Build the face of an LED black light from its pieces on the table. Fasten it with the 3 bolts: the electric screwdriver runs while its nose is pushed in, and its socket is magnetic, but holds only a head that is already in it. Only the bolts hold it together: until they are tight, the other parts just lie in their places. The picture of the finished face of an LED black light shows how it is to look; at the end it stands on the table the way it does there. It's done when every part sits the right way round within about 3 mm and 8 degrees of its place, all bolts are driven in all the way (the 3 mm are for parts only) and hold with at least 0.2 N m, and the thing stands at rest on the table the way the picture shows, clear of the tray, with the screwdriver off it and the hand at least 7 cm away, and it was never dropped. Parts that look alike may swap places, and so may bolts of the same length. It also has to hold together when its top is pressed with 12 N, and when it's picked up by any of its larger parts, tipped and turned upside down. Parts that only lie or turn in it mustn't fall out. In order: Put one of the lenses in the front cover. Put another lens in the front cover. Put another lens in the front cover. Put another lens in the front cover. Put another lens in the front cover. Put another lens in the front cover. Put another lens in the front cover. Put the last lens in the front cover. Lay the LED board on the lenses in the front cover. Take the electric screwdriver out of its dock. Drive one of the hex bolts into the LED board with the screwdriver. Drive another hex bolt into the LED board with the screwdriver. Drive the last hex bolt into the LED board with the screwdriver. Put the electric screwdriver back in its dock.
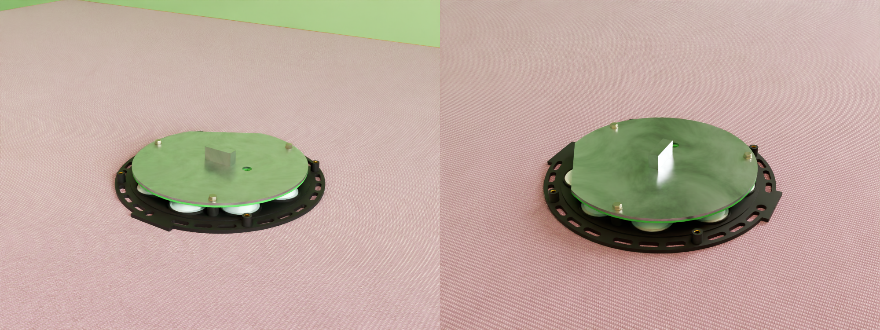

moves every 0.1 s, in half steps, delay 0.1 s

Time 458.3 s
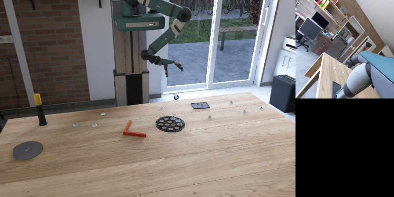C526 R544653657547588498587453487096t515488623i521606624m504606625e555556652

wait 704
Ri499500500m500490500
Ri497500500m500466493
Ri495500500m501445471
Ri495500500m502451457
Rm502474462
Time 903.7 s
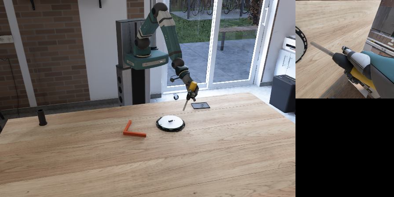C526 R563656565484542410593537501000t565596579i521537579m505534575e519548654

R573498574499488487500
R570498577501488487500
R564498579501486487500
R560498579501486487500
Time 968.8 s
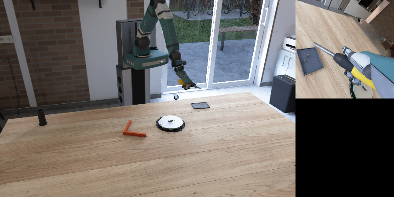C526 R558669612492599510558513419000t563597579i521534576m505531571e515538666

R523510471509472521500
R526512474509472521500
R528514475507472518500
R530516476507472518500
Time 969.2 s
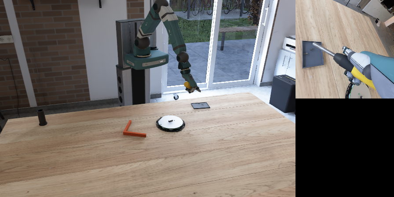C526 R563672606471595514571531437000t563597579i521534576m505531571e522546659

R532518476508470516500
R535520478508470516500
R536522481509470515500
R538526481509470515500
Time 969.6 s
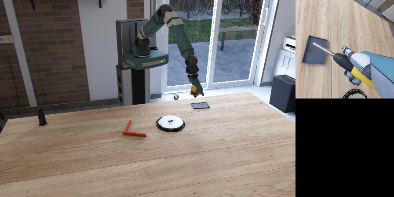C526 R569676600457589512579544457000t563597579i521534576m505531571e529556653

R537528483510470513500
R539530486512468514500
R540530488512468512500
R540532488511468511500
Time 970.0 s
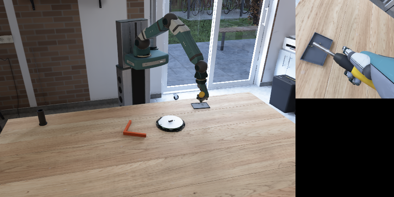C526 R575681597446584509581554477000t563597579i521534576m505531571e535566648

R534534491511472509500
R530534495510476508500
R520534498507482505500
R509532499504490502500
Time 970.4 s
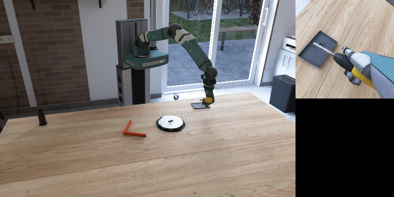C526 R583689595438578502578562501000t563597579i521534576m505531571e543584645

R502520501
R500506500
hold
hold
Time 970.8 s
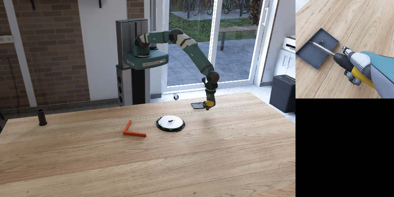C526 R584693595437578501578563504000t563597579i521534576m505531571e544587644

hold
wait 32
R496500500
R490504502
R487508501
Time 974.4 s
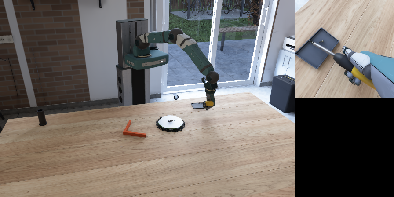C526 R583694595437578501578563504000t563597579i521534576m505531571e543586644

R486508503
R490506509
R496504514
R501504513
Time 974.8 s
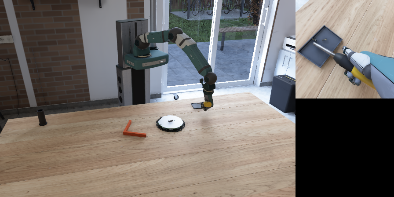C526 R581696597437578501578563504000t563597579i521534576m505531571e543585644

R504502506
hold
hold
R503496499
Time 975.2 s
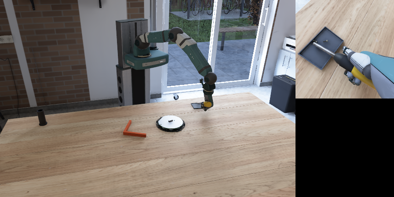C526 R581696597437578501578563504000t563597579i521534576m505531571e543585644

R504494500
R504494500
hold
R498496499
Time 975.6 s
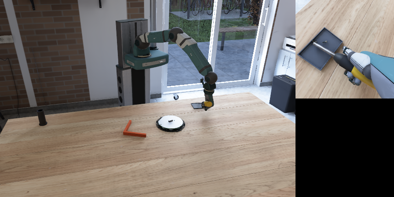C526 R582695597437578501578563504000t563597579i521534576m505531571e543585645

R496496498
R499496493
R503498488
R509500489
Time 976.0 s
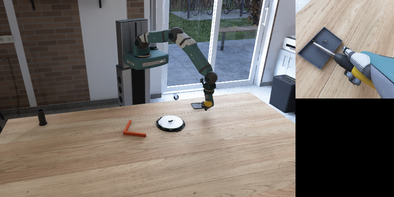C526 R582695596437578501578563504000t563597579i521534576m505531571e543586644

R513500495
R512500498
hold
hold
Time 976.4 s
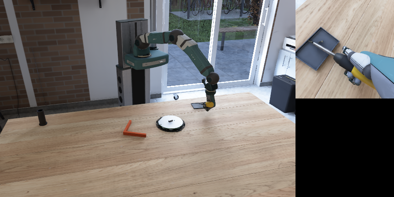C526 R584695595437578501578563504000t563597579i521534576m505531571e544588644

hold
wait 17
R504500500504496502500
R513504501505492504500
R516508503505490504500
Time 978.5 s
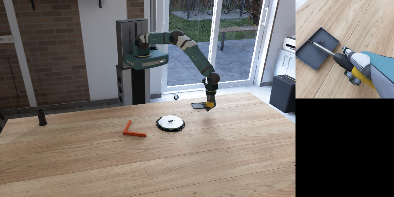C526 R585696595436577501577564507000t563597579i521534576m505531571e545591644

R514508504506488502500
R508508501504490502500
R504508500m501505489
R500506500
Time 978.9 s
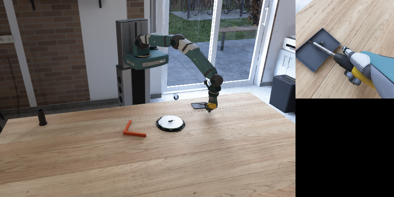C526 R588698595435576499575565514000t563597579i521534575m505531571e547596644

hold
R500500500i501501490
R501500498500500500500
hold
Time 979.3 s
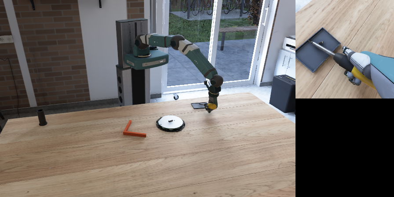C526 R587698595434575499575565514000t563597579i522533575m505530571e547597644

R500498500
hold
hold
hold
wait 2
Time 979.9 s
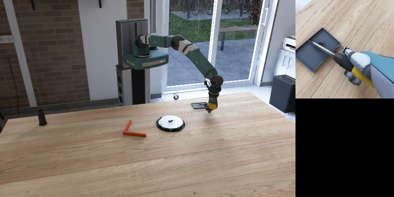C526 R587698595434575499575565514000t563597579i522533574m505530571e547597644

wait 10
R499500502
R497500503
R496500505
R498498506
hold
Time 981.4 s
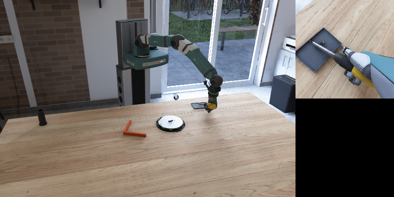C526 R587698596434575499575565514000t563597579i522533574m505530571e547596644

hold
hold
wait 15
R499500502
R498500504
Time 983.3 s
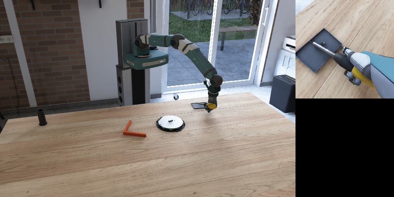C526 R587698597434575499575565514000t563597579i522533574m505530571e547595644

R500498504
R500498504
hold
hold
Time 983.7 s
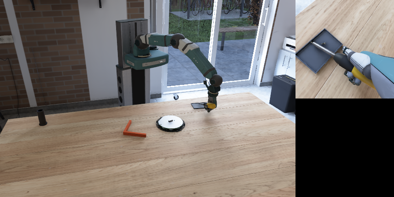C526 R587698597434575499575565514000t563597579i522533574m505530571e547595644

R501500498
R503500493
R504496491
R504492491
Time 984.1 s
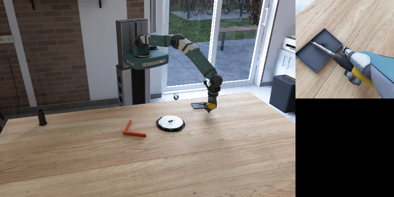C526 R587698596434575499575565514000t563597579i522533574m505530571e547596644

R502494494
hold
hold
hold
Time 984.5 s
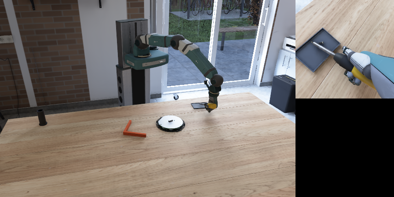C526 R587697595434575499575565514000t563597579i522533574m505530571e547596644

hold
hold
hold
hold
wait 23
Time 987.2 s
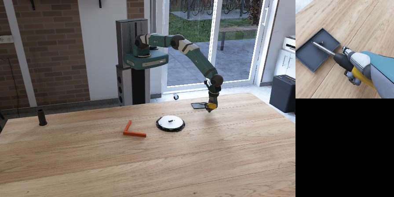C526 R587697595434575499575565514000t563597579i522533574m505530571e547596644

hold
hold
hold
hold
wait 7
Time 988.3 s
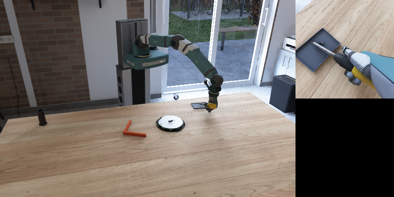C526 R587697595434575499575565514000t563597579i522533574m505530571e547596644

hold
hold
hold
hold
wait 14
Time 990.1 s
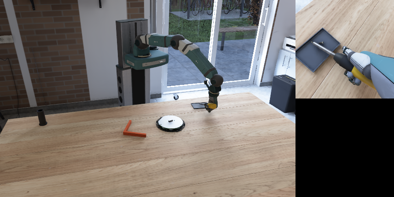C526 R587697595434575499575565514000t563597579i522533574m505530571e547596644

hold
hold
hold
hold
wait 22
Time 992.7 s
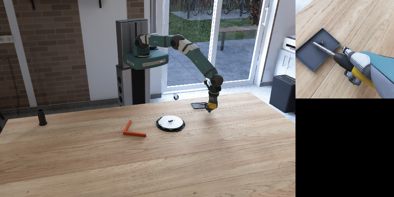C526 R587697595434575499575565514000t563597579i522533574m505530571e547596644

hold
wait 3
R501496498
R501494498
R498486499
